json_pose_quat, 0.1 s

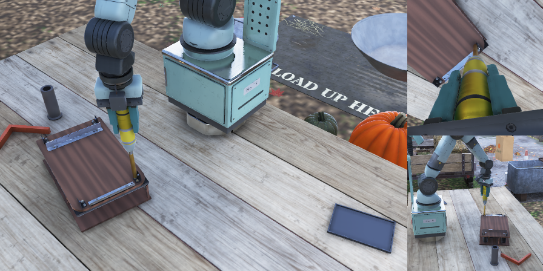R 395 67 245, -1 1 -100, -71 71 1, 33. Camera 835 708 871, -56 -51 -66, -67 75 -1
{"arm": {"position": [0.395, 0.067, 0.245], "rotation": [0.002, 0.382, -0.924, -0.006], "gripper": 0.033}}

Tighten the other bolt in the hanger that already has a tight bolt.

{"arm": {"position": [0.396, 0.067, 0.246], "gripper": 0.001}}
